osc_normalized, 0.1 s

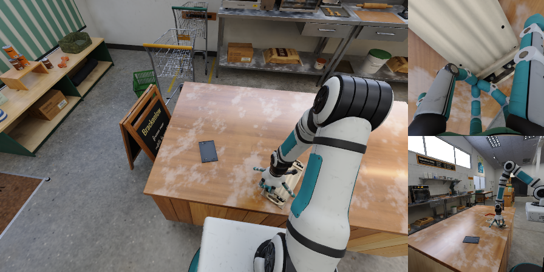R 424 -75 27, -5 -6 -100, -80 60 0, 3, tips 0 -9 132, 110 -36 132, 6 7 133, -6 8 133, -109 -35 133. Base. Camera 17 198 900, 61 9 -78, 15 -99 0

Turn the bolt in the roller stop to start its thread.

[0.000, 0.000, 0.000, -0.017, -0.022, -0.302, 0.99, 0.000, 0.000, 0.000, 0.000, 0.000, 0.000, 0.000, 0.000, 0.000, 0.000, 0.000, 0.000, 0.000, 0.000, 0.000, 0.000, 0.000, 0.000]
